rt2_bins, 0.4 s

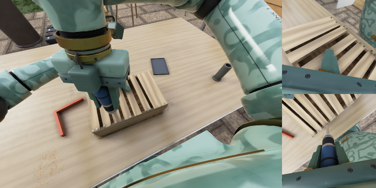R 334 -2 240, -17 10 -98, -49 -87 0, 32. L 461 -79 96, -63 -53 -57, -64 77 0, 0. Base. Head -24 57. Camera 195 -28 456, 50 -22 -84, -41 -91 0

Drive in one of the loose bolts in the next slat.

0 128 128 128 128 128 128 204 128 128 128 128 128 128 255 128 128 128 128 128
